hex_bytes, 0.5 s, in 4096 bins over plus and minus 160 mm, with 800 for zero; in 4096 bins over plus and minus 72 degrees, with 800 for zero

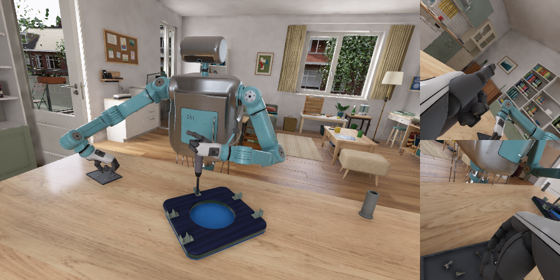R -451 477 890, 1 97 26, 99 -4 11, 0, tips 18 36 106, 19 58 108, 6 43 74. L -70 254 769, -79 -7 62, 61 5 79, 0, tips 66 -95 80, 22 -33 66, 5 -30 62. Base. Camera 497, 2 30 95, 100 -7 0

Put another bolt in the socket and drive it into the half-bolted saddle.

800800800800800800FFF800800800800800800800800800800800800800800800FFF800800800800800800800800800800800800
